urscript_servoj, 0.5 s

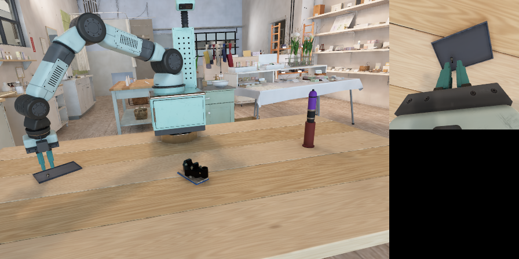R joints 57 64 2 79 -21 41 -64, 282 -516 52, -18 -8 -98, -42 91 0, 16. Camera 1149 -133 392, -94 18 -29, 20 98 -6
servoj([0.9927, 1.1138, 0.0430, 1.3854, -0.3612, 0.7083, -1.1203])
rq_move(212)

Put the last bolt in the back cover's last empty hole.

servoj([1.0170, 1.1465, 0.0571, 1.3472, -0.3517, 0.7088, -1.1394])
